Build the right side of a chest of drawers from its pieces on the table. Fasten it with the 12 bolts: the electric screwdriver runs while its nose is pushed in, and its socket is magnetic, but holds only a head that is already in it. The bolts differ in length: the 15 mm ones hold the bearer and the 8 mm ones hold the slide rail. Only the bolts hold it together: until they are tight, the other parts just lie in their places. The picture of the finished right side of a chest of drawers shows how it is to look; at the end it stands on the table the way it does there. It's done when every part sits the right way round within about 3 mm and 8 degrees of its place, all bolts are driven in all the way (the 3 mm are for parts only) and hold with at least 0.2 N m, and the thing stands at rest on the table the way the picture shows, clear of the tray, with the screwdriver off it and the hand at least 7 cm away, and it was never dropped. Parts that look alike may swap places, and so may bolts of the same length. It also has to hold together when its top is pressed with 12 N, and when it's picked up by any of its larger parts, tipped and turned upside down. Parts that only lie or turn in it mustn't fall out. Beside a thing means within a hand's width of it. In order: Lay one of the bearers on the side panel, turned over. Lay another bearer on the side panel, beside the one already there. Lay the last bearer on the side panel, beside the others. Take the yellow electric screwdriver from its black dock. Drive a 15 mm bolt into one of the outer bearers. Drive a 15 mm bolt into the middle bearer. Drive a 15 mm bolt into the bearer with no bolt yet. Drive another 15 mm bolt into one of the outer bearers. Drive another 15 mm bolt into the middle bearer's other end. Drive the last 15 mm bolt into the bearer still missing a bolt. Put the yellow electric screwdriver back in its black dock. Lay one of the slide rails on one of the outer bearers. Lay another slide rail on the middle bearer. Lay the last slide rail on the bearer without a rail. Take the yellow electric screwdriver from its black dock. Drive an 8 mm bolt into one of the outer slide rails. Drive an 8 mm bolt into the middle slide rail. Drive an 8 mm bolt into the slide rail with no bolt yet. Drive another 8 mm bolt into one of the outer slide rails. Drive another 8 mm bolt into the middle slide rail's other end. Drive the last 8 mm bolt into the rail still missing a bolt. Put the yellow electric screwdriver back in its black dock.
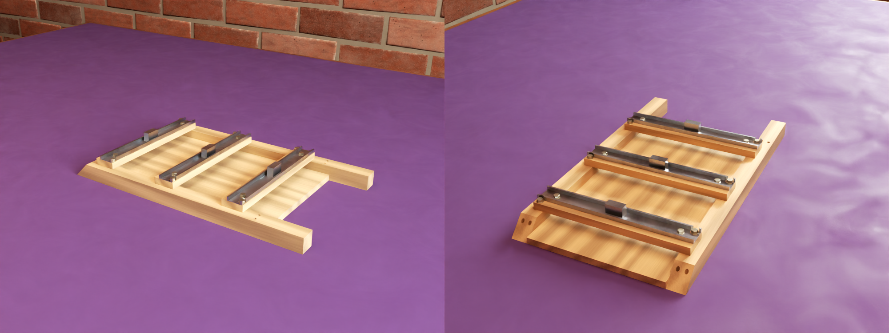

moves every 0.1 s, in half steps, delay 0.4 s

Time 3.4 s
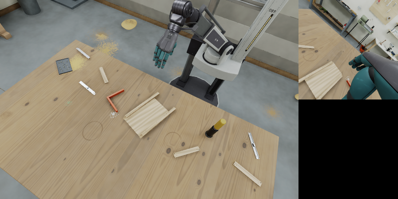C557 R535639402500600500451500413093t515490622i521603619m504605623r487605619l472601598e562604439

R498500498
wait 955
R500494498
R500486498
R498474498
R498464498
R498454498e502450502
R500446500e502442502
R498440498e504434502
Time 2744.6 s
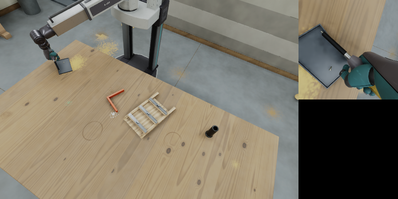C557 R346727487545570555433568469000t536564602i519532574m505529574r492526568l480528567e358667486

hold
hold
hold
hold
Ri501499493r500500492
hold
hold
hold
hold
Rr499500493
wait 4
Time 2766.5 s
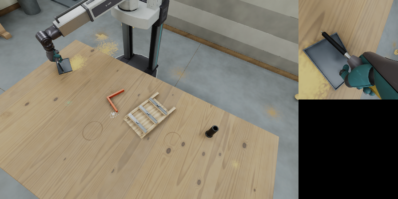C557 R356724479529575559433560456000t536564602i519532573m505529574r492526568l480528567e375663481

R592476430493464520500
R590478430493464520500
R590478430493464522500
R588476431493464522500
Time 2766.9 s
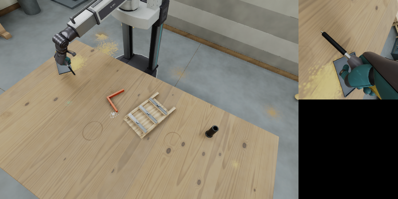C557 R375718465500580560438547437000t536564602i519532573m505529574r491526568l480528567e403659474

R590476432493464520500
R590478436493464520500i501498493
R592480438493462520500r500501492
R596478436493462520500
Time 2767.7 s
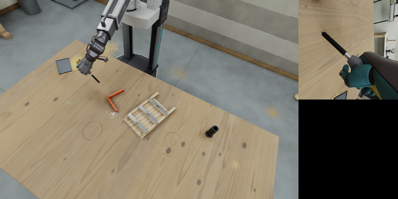C557 R412708436446575538470525408000t536564602i519531574m505529574r491526568l480528567e450657466

R586482437493462520500r501500492
R584484437493462522500i501499493
R584486437493462522500
R586486439493462520500
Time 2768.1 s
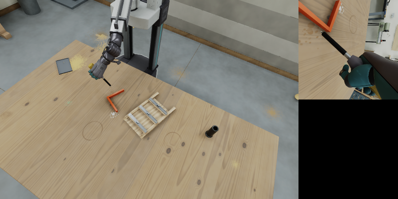C557 R431703422427565518491518402000t536564602i519531574m505529574r491526568l480528567e469658464

R588488439495462520500
R588488439495462520500r500501492
R588486435493462520500
R586482435493462520500
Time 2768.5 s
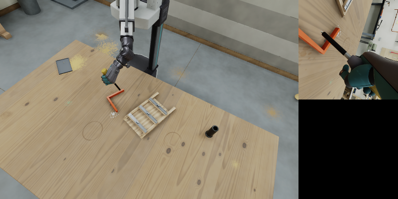C557 R450700408415552494516514402000t536564602i519531574m505529574r492526568l480528567e484661462

R584478433493462522500
R586476433493462520500
R584480435495464520500l502501485
R577484439495464520500i501500493
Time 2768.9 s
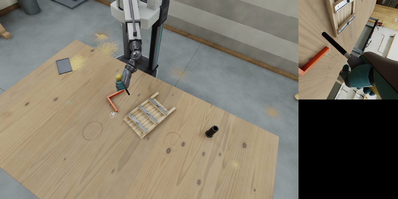C557 R469696394413537469539515409000t536564602i519531574m505529574r492526568l480528567e496664458

R565494448495468516500r499501492
R552504457495474514500
R534516470497480510500
R517528485498488506500
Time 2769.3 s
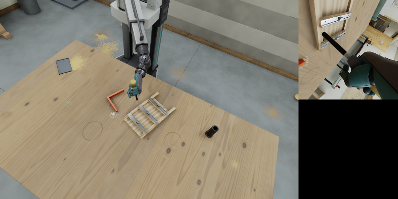C557 R488692380419521445558520421000t536564602i519531574m505529574r492526568l480528567e505666451

R504524496500494500500
R498512498
hold
hold
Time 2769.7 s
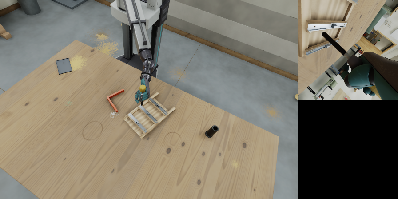C557 R497695373426513434567524430000t536564602i519532573m505529574r491526568l480528567e509671448

hold
R498498500502500498500r500501492
hold
hold
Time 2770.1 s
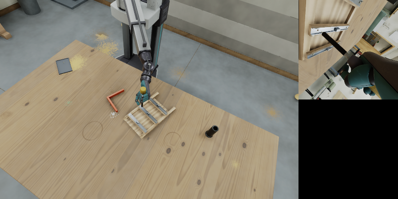C557 R497696373427513433568523431000t536564602i519532573m505529574r491526568l480528567e508673448

Ri501499493
hold
hold
hold
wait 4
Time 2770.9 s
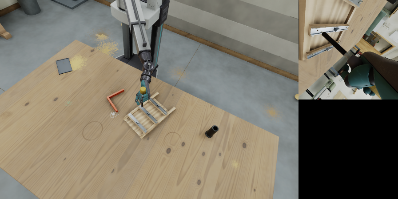C557 R497696373427514433568523431000t536564602i519532573m505529574r492526568l480528567e508672448

hold
Rr501501493
hold
hold
hold
hold
Rr500501492
hold
hold
Rr499501492
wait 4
Ri500499493
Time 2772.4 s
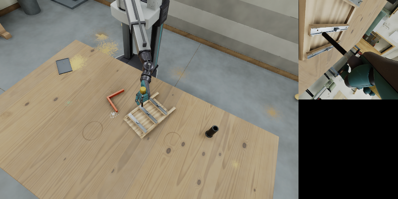C557 R497696373427514433568523431000t536564602i519532573m505529574r491526568l480528567e508672448

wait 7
Ri501499493
Rr500501492
hold
hold
hold
hold
hold
hold
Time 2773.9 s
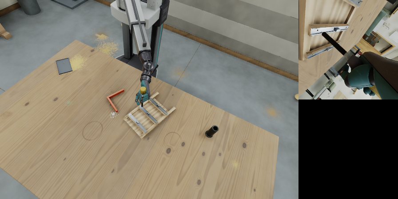C557 R497696373427514433568523431000t536564602i519532573m505529574r492526568l480528567e508672448

Ri501498493
hold
hold
hold
Ri501499493
hold
Rr501501493
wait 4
Rr500500492
hold
hold
hold
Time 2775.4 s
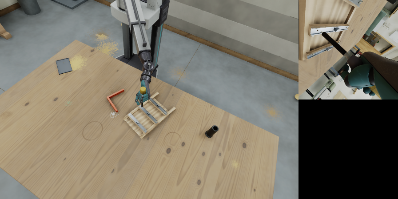C557 R497696373427514433568523431000t536564602i519531574m505529574r492526568l480528567e508672448

Rr499501493
hold
Ri501500493
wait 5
Rl503501485
Rr500500492
hold
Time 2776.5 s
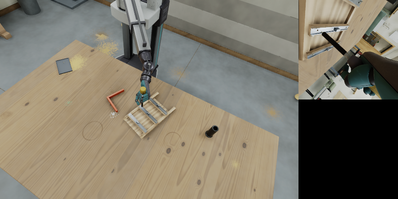C557 R497696373427514433568523431000t536564602i519532573m505529574r491526568l480528567e508672448

Ri501499493
Rl502501485
hold
hold
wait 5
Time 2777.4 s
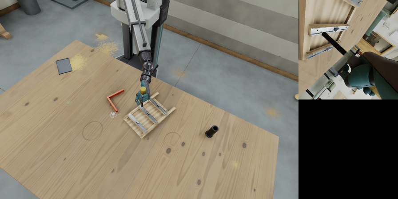C557 R497696373427514433568523431000t536564602i519532573m505529574r492526568l480528567e508672448

hold
Rr501501492
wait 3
Rt498502499
Rr500501493
Rt497502499
hold
Rt498502499
Rr499501492
Rt499501500
hold
hold
Rt498502499
hold
hold
Rt498503499
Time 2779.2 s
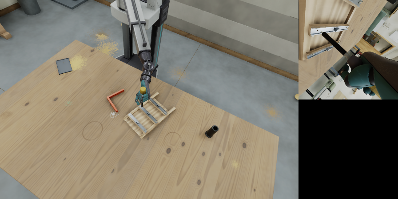C557 R497696373427514433568523431000t536564602i519532573m505529574r491526568l480528567e508672448

Rt497503499
hold
Rt498502499i500499493
Rt499501499
hold
Rr500500492
hold
Ri501498494
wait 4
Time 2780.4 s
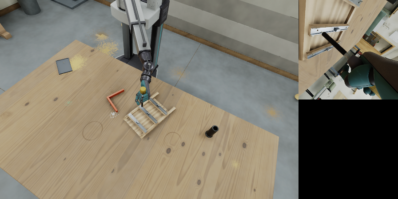C557 R497696373427514433568523431000t536564602i519531574m505529574r491526568l480528567e508672448

Rt498502499
Rt498503499i501499493
Rr501501492l502501486
hold
Rt499502499
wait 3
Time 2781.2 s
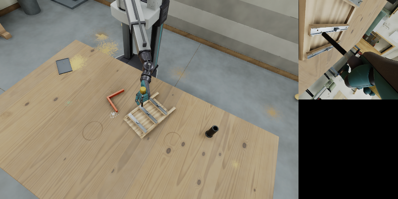C557 R497696373427514433568523431000t536564603i519531574m505529574r492526568l480528567e508672448

Rr500501493
Ri501500493
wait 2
Rr499501492
Rt498502499
hold
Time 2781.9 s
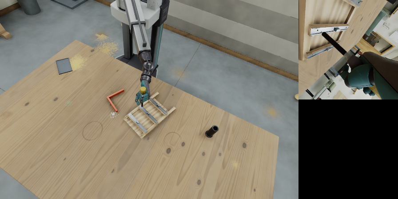C557 R497696373427514433568523431000t536564602i519532573m505529574r491526568l480528567e508672448

hold
Rt497503499
hold
hold
Rt499501499
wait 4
Ri502499494r500500492
Rl502501485
hold
hold
Ri501499493
hold
hold
hold
Rr501501492
Ri500499493
hold
hold
hold
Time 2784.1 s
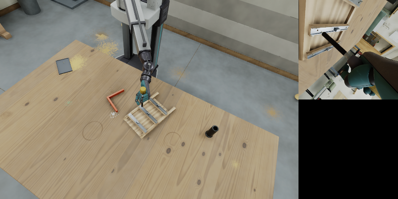C557 R497696373427514433568523431000t536564602i519532573m505529574r492526568l480528567e508672448

Rr500501492
hold
hold
hold
Rt498502499r499501492
hold
hold
Ri501498494
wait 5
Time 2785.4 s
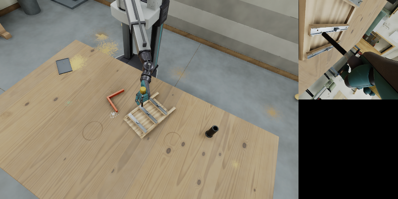C557 R497696373427514433568523431000t536564602i519531574m505529574r492526568l480528567e508672448

Ri501499493
hold
Rr500501492
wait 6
Rl503501485
Ri501500493
hold
hold
hold
Rr501501492l502501485
hold
hold
Rt499501500
hold
Rr500501492
hold
hold
Rr499501492
Ri501499494
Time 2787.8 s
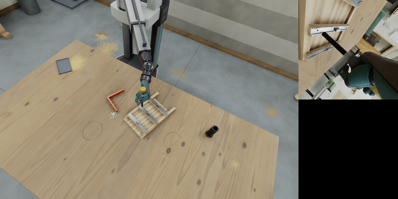C557 R497696373427514433568523431000t536564603i519532573m505529574r492526568l480528567e508672448

hold
Rt498502499
hold
Rt498503499
hold
hold
Rt498502499
hold
Rt499501499
hold
hold
Rt498502499
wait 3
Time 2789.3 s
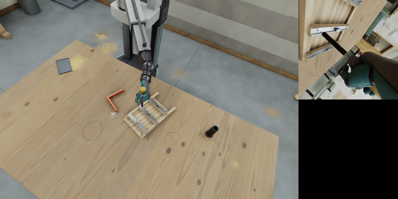C557 R497696373427514433568523431000t536564602i519532574m505529574r492526568l480528567e508672448

Rr500500493
hold
Rt498503499
Rt497503499l501500485
hold
Rt499502499
Rt499501499l502501486
hold
Rl503501485
hold
Ri501498493r501501492
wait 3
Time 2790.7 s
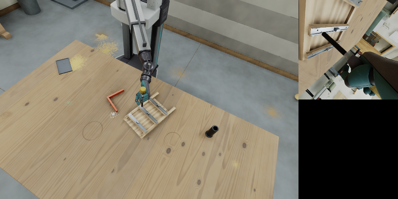C557 R497696373427514433568523431000t536564602i519531574m505529574r492526568l480528567e508672448

Rr500501492
hold
Ri501499493
hold
Rr499501492
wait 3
Rt498502499
Rt498503499l502501486
hold
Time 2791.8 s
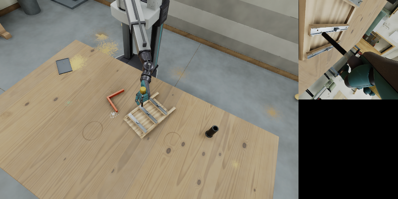C557 R497696373427514433568523431000t536564602i519531574m505529574r491526568l480528567e508672448

Rt497503499i501500493
Rt498502499
hold
Rt499501499r500501492
hold
hold
hold
Rt498502500
hold
hold
hold
Rt499502499
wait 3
Ri501499494
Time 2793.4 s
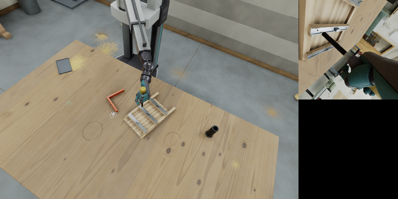C557 R497696373427514433568523431000t536564603i519532573m505529574r492526568l480528567e508672448

hold
hold
hold
hold
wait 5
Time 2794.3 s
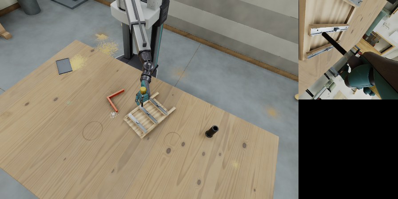C557 R497696373427514433568523431000t536564603i519532574m505529574r492526568l480528567e508672448

Rr501501492
hold
hold
Ri501498493
Rr500501492
hold
hold
hold
Rr499501492
hold
hold
Ri500499493
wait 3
Rl502501485
hold
hold
Ri501499493
Rr500501492
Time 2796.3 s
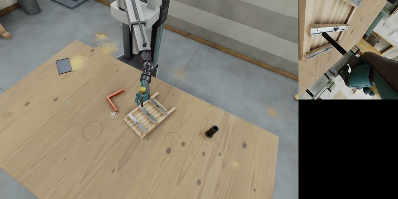C557 R497696373427514433568523431000t536564603i519531573m505529574r491526568l480528567e508672448

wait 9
Ri501500494
hold
hold
hold
hold
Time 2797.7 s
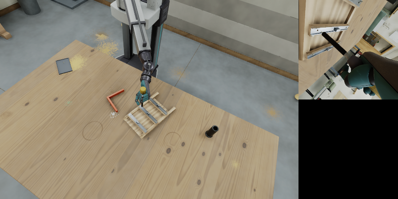C557 R497696373427514433568523431000t536564603i519532574m505529574r492526568l480528567e508672448

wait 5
Ri501499493
hold
hold
hold
hold
Rr501501492
hold
Rl503501485
hold
Rr500501492
hold
hold
Rr499501492
Rl502501485
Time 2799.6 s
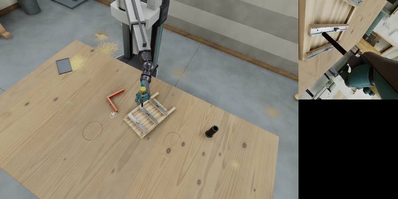C557 R497696373427514433568523431000t536564603i519532574m505529574r492526568l480528567e508672448

Ri501498493
hold
hold
Rl502501486
hold
hold
hold
hold
hold
Ri501499493
hold
hold
hold
Rr500501492
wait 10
Ri501500493
hold
hold
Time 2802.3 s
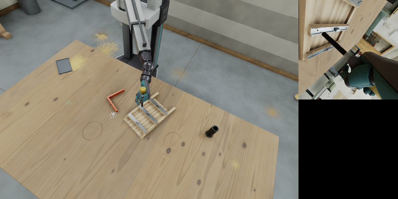C557 R497696373427514433568523431000t536564603i519531574m505529574r492526568l480528567e508672448

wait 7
Ri500499494
hold
hold
hold
hold
hold
hold
Ri501499494r501500492
hold
hold
hold
hold
Ri501498494r500501492
hold
hold
hold
Rr499501492
Ri501499493
hold
hold
hold
hold
hold
hold
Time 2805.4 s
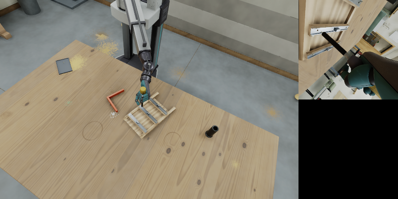C557 R497696373427514433568523431000t536564603i519531574m505529574r491526568l480528567e508672448

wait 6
Rr500501493
hold
hold
hold
hold
Rr500501492
hold
hold
Ri501500493
R494500500
R492502498
R492504498
hold
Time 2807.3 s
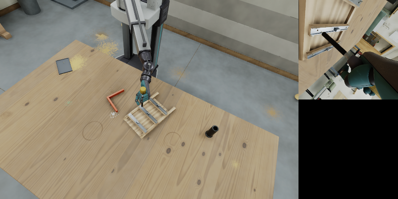C557 R497696373427514433568523431000t536564603i519531574m505529574r492526568l480528567e508672448

R496502500
R498502502
R498502502i501499493
R500502500
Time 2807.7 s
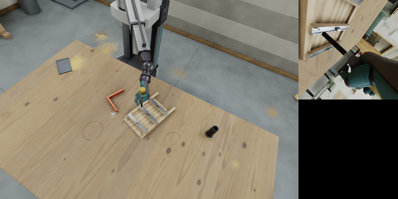C557 R496697372427514433568523431000t536564603i519532573m505529574r492526568l480528567e507673447

hold
hold
hold
hold
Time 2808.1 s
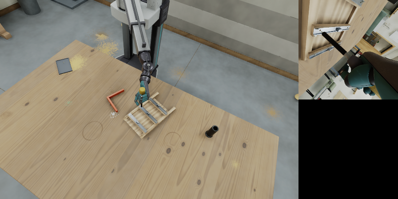C557 R496698373427514433568523431000t536564603i519532573m505529574r492526568l480528567e508674448

hold
hold
hold
hold
hold
hold
Rl501500485
hold
hold
Ri500498493l502501486
hold
hold
Rl502501485
hold
Rl503501485
hold
Ri501499494
hold
Rl502501485
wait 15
Ri501500494
hold
hold
hold
hold
hold
hold
hold
hold
hold
Ri501499494
hold
hold
hold
hold
Rl501501486
hold
hold
Rl502501486
hold
hold
Ri501498493r500500492l502501485
hold
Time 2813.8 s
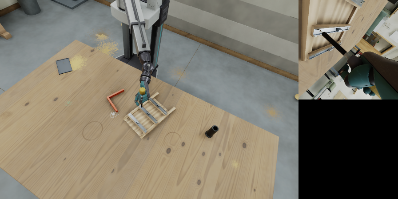C557 R496698372427514433568523431000t536564603i519531574m505529574r491526568l480528567e508674447

hold
hold
hold
hold
Rl503501485
hold
hold
hold
Ri501499493l502501485
hold
hold
hold
hold
hold
Rr499501492
hold
hold
Rr500501492
hold
hold
hold
hold
hold
hold
hold
Ri500500494
hold
hold
hold
hold
hold
Ri501499494
hold
hold
hold
hold
hold
Rl502501486
Rr501501492
hold
hold
Ri501499493r500501492
hold
hold
hold
hold
hold
hold
Rr499501492
hold
hold
hold
Ri502498494
hold
hold
Ri501499493r500501492l502500485
hold
hold
hold
hold
hold
Ri500499493
Rl502501485
hold
hold
hold
hold
hold
Rl503501485
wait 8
Rl502501486
hold
hold
hold
hold
hold
R496500502
hold
R496502502
R498502500
R498502500i501500493
R498502500
R498504500
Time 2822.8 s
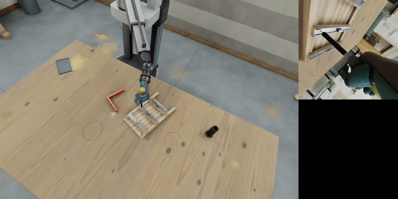C557 R496698373427514433568523431000t536564603i519531574m505529574r492526568l480528567e507674448

hold
R498502500i501499493r501501492
R498502500
R498504500
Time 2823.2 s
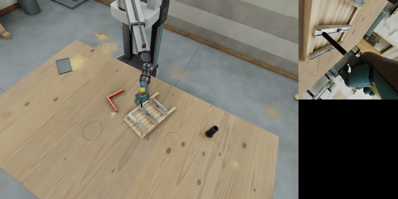C557 R496699373427514433568523431000t536564603i519532573m505529574r492526568l480528567e507675448

R498498500r500501492
hold
hold
hold
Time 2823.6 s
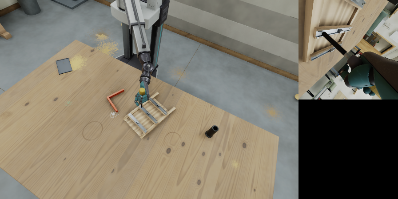C557 R496699373427514433568523431000t536564603i519532573m505529574r492526568l480528567e507675448

hold
hold
hold
Rr499501492
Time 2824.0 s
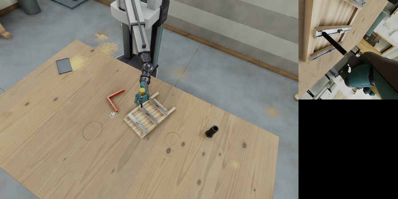C557 R496699373427514433568523431000t536564603i519532573m505529574r492526568l480528567e507675448

hold
hold
hold
hold
